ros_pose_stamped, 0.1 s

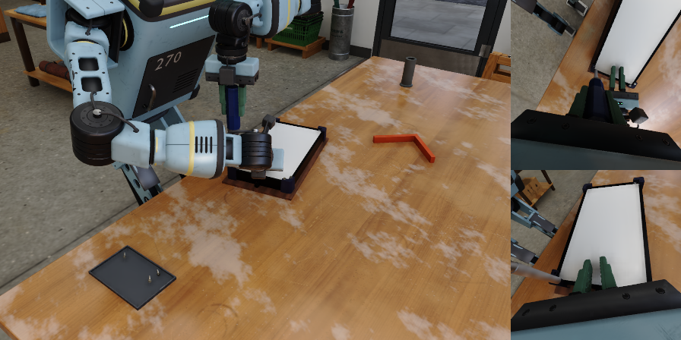R 460 -91 48, -39 67 -64, 86 50 0, 16. L 406 -133 202, 0 -1 -100, 92 39 0, 30. Base. Camera 1008 -854 645, -50 67 -55, 80 60 0
right_pose: {position: {x: 0.4603, y: -0.0907, z: 0.0485}, orientation: {x: -0.450, y: -0.785, z: -0.213, w: 0.369}}
right_gripper: {position: 0.0156}
left_pose: {position: {x: 0.4058, y: -0.1331, z: 0.2018}, orientation: {x: 0.554, y: 0.832, z: -0.004, w: 0.003}}
left_gripper: {position: 0.0297}
base: {forward: 0.0000, left: 0.0000, turn_left: 0.000}

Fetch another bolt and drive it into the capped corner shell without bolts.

right_pose: {position: {x: 0.4606, y: -0.0907, z: 0.0475}, orientation: {x: -0.450, y: -0.785, z: -0.213, w: 0.369}}
left_pose: {position: {x: 0.4066, y: -0.1325, z: 0.1978}, orientation: {x: 0.555, y: 0.832, z: -0.003, w: 0.004}}
left_gripper: {position: 0.0000}
base: {forward: 0.0000, left: 0.0002, turn_left: 0.000}
